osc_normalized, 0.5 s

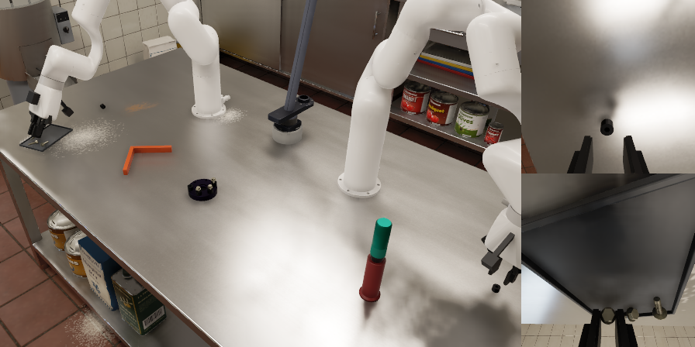R 585 -595 40, 57 4 -82, -7 100 0, 13. L 179 778 68, 0 0 -100, -18 -98 0, 29. Camera 1080 887 861, -59 -55 -59, -68 73 0

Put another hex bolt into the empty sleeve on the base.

[-0.082, 0.242, 0.276, -0.025, 0.147, 0.310, 1.00, 0.000, 0.000, 0.000, 0.000, 0.000, 0.000, 0.35]
